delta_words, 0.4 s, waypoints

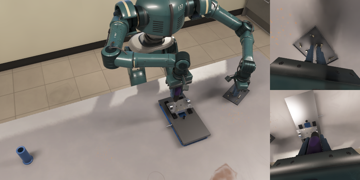R 195 888 763, 1 100 0, -93 1 -36, 35. L 574 1072 920, -1 100 0, 7 0 100, 11. Base. Camera 1091, 0 75 66, 100 0 0

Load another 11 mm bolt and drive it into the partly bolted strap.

R down 1 close 35 L left 1 away 3 tipaway 0 open 8 B500500500
